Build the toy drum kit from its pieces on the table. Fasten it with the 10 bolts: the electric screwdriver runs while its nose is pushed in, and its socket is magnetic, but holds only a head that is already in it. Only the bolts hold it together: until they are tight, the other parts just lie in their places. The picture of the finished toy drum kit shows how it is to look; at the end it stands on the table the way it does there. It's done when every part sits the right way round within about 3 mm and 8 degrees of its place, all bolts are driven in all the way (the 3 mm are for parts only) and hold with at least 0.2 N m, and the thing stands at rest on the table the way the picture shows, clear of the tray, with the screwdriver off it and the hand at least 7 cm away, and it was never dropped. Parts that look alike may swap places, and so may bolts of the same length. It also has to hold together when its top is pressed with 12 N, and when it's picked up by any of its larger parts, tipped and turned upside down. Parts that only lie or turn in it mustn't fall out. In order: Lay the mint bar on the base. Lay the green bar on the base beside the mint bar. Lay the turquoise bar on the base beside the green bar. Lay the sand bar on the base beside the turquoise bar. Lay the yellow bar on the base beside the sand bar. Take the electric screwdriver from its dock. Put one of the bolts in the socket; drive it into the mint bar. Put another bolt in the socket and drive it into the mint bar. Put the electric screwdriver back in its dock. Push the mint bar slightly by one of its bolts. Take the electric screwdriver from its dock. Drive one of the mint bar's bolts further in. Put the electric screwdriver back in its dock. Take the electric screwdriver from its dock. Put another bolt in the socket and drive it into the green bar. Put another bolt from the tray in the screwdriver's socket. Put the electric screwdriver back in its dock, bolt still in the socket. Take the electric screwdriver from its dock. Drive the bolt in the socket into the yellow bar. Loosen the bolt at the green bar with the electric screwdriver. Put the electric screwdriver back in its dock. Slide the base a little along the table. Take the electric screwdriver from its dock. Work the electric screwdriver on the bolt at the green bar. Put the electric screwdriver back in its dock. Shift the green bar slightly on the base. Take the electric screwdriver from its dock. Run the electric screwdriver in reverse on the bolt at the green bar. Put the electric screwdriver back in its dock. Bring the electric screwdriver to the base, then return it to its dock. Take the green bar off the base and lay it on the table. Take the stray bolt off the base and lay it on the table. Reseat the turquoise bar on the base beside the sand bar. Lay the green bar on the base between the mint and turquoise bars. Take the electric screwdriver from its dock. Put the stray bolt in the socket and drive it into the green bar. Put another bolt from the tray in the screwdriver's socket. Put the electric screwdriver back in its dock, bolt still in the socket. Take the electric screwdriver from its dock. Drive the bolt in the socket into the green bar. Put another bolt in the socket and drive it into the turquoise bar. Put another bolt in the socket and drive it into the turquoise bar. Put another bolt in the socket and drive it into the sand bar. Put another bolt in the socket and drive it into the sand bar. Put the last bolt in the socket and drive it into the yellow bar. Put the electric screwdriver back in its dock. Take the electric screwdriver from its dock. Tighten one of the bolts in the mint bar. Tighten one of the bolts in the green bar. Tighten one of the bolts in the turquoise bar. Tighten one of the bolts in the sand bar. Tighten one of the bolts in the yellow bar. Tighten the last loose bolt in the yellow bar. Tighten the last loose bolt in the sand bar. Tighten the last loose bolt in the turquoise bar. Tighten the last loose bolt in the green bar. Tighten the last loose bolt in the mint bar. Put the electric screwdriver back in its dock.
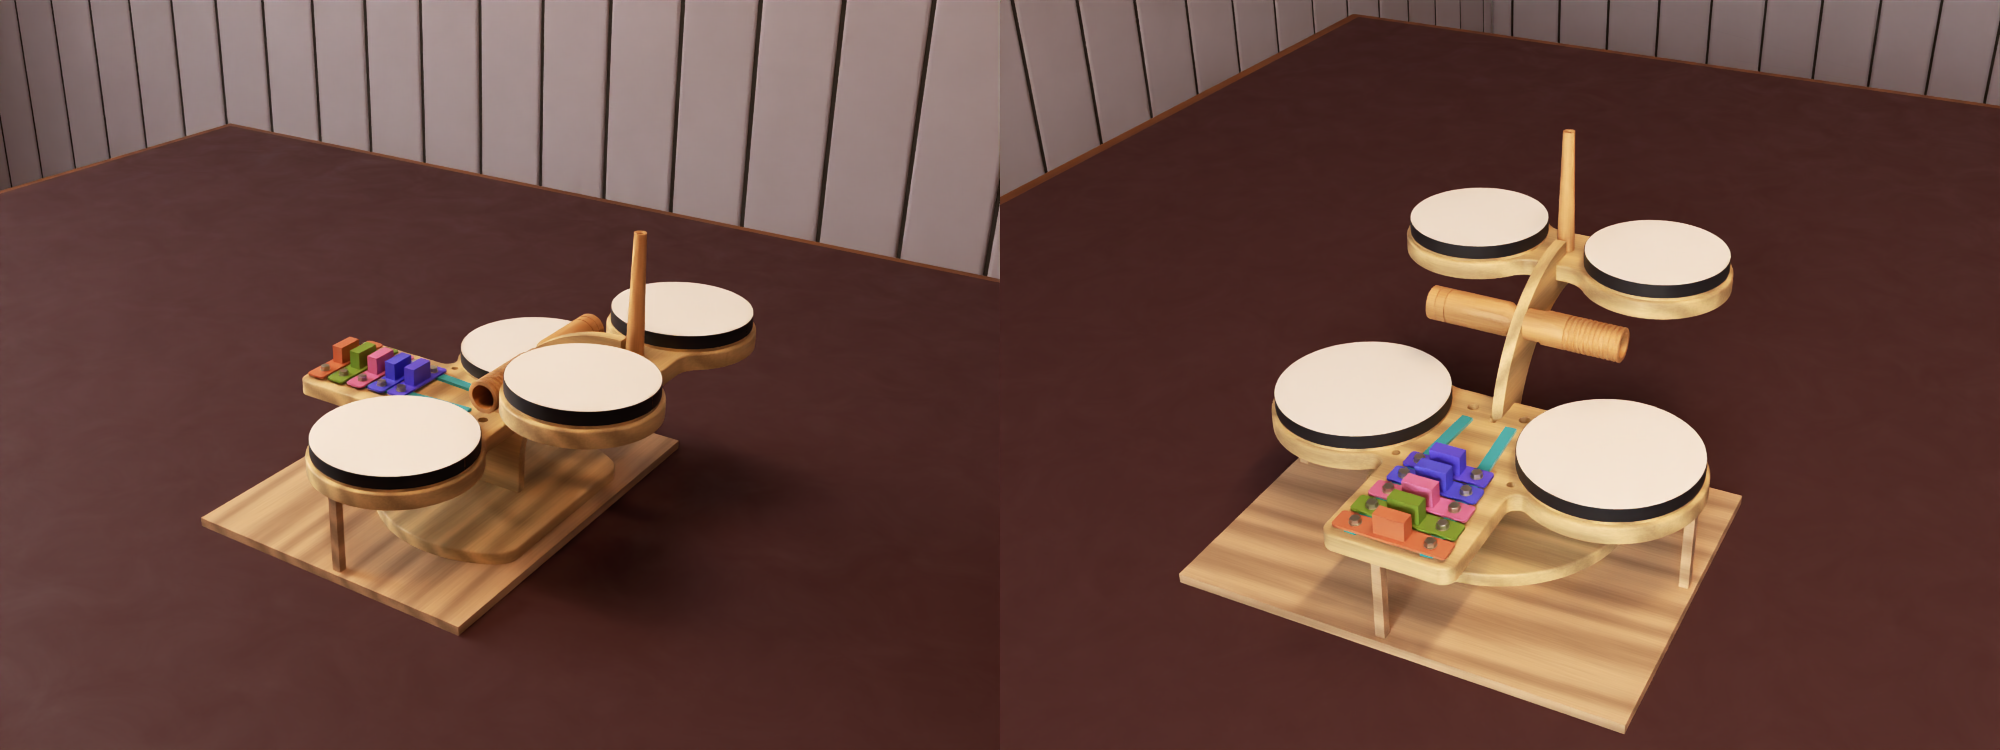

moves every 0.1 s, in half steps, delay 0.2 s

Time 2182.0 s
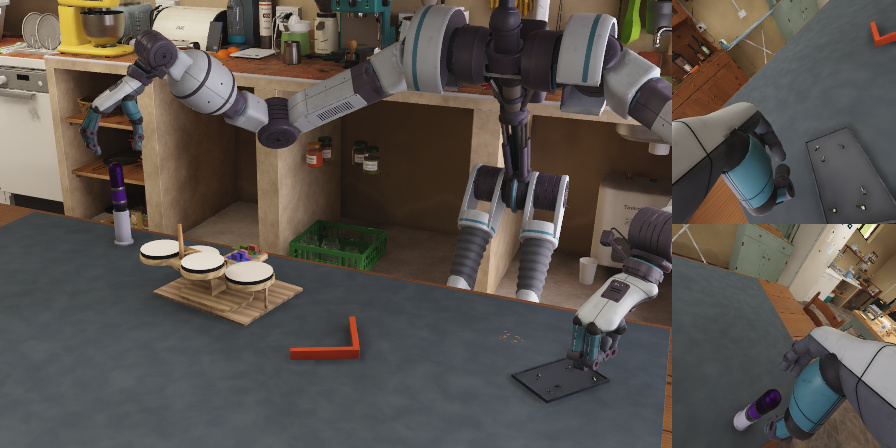C521 R364631717500600500406500467075t522510653i534606655m509606654e457636796 L609678540500600500578500562000t524456634i527428636m509446593e719626626

Re495468529
hold
R500500500500500500500
R499500498
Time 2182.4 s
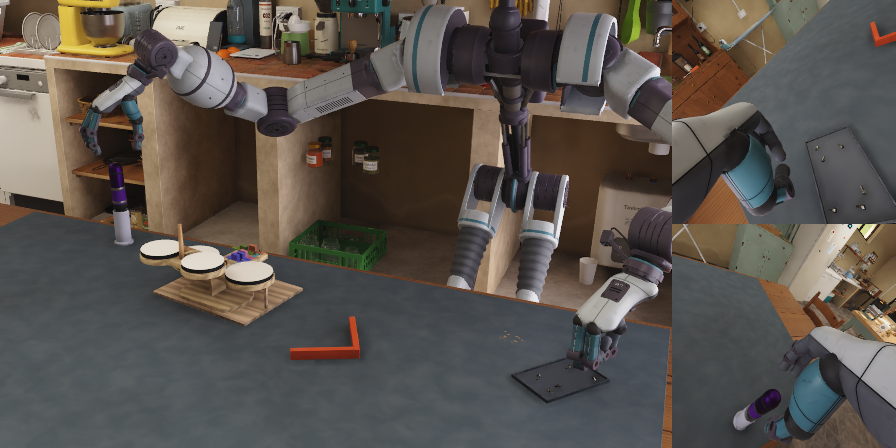C521 R364631717500600500406500466075t522510653i534606655m509606654e456630802 L609678541500600500578500562000t524456634i527428636m509446593e719626626

hold
hold
hold
hold
hold
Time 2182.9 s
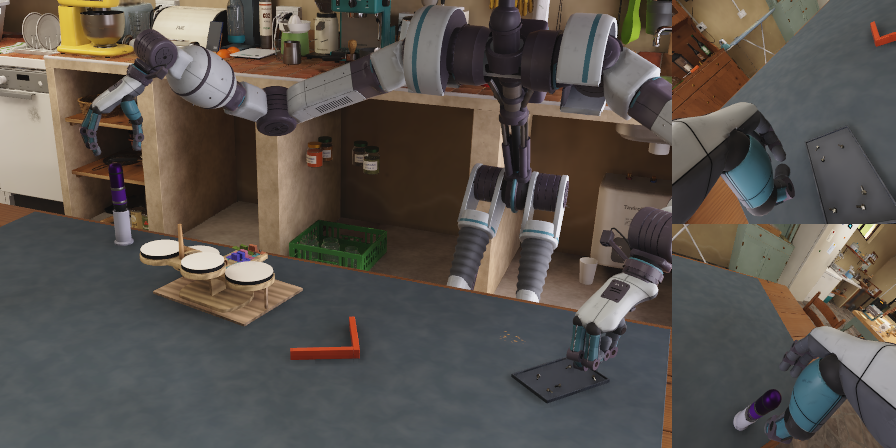C521 R364631717500600500406500466075t522510653i534606655m509606654e456630802 L609678541500600500578500562000t524456634i527428636m509446593e719626626

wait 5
Ri500499500m500499500
R498504501t500504500i500496500m500496500
R497512502t500505500i500495500m500495500
R493528500501500497500i500496500m500495500
R487544498500500496500i500499500m500499500
R487556498t500505500i500497500m500498500
